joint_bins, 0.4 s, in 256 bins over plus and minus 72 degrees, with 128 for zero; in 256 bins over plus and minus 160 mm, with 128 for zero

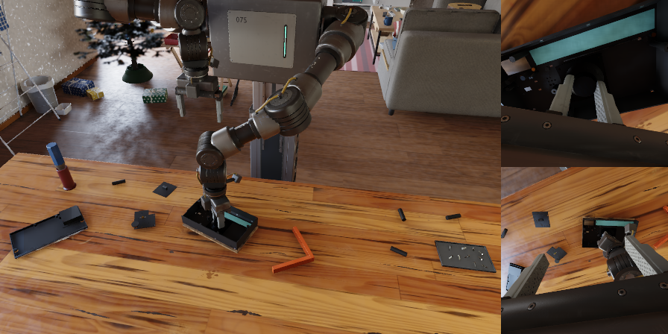R joints 110 19 -94 135 -78 16 -152, 368 -124 356, 0 0 -100, 1 100 0, 110. L joints 73 -13 -114 58 -64 -4 118, 489 -47 43, 0 0 -100, 72 69 0, 31. Torso joints 826. Base. Camera 1221 291 892, -75 -23 -62, -28 96 -2

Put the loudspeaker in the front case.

128 128 128 128 128 128 128 255 128 128 128 127 128 128 128 102 128 128 128 128
